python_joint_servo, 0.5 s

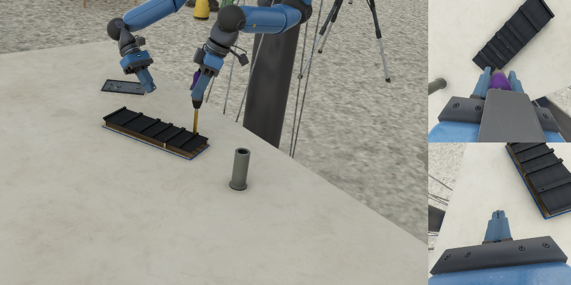R joints -3 3 68 46 -84 69, 385 -43 64, -15 70 -69, 98 21 0, 2. L joints 11 -14 114 14 -84 -44, 406 229 166, 30 -17 -94, -54 -84 -2, 38. Torso joints 816. Base. Camera 1222 1280 735, -57 -67 -48, -79 61 9
right.servo_j([-0.045, 0.047, 1.183, 0.802, -1.458, 1.211])
right.gripper.move(0.002)
left.servo_j([0.200, -0.249, 1.985, 0.237, -1.475, -0.766])
left.gripper.move(0.038)
torso.move(0.816)
base.move(0.000, 0.000, 0.000)

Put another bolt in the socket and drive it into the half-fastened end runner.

right.servo_j([-0.174, 0.082, 0.862, 1.497, -1.125, 1.013])
right.gripper.move(0.000)
left.servo_j([0.203, -0.246, 1.967, 0.243, -1.466, -0.771])
left.gripper.move(0.028)
